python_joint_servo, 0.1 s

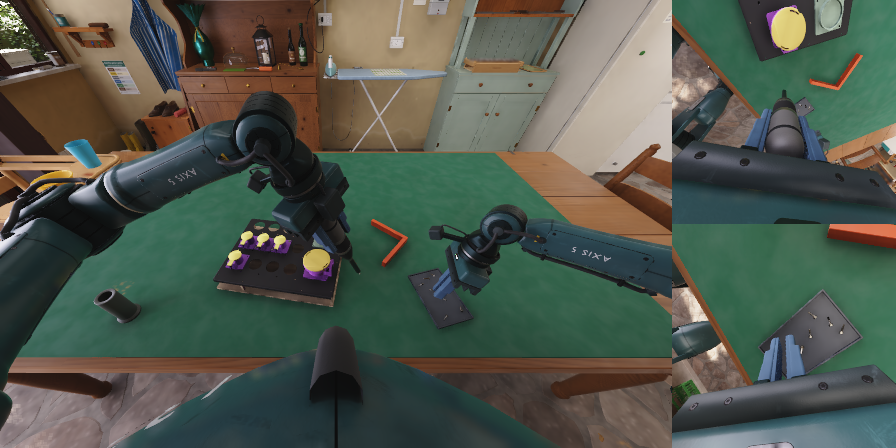R joints 65 65 -83 111 -90 71 -32, 381 -244 60, -9 27 -96, 96 -24 -16, 8. L joints 78 27 -66 117 -95 90 -40, 380 0 249, 9 -36 -93, 79 -54 29, 35. Torso joints 367. Base. Head 0 44. Camera 112 0 539, 72 0 -70, 0 -100 0
right.servo_j([1.137, 1.134, -1.453, 1.942, -1.579, 1.247, -0.551])
right.gripper.move(0.008)
left.servo_j([1.363, 0.470, -1.143, 2.047, -1.664, 1.574, -0.698])
left.gripper.move(0.035)
torso.move(0.367)
base.move(0.000, 0.000, 0.000)
head.move(0.001, 0.769)

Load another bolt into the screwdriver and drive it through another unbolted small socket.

right.servo_j([1.159, 1.107, -1.488, 1.966, -1.734, 1.329, -0.291])
right.gripper.move(0.009)
left.servo_j([1.391, 0.566, -1.126, 1.999, -1.593, 1.645, -0.953])
left.gripper.move(0.025)
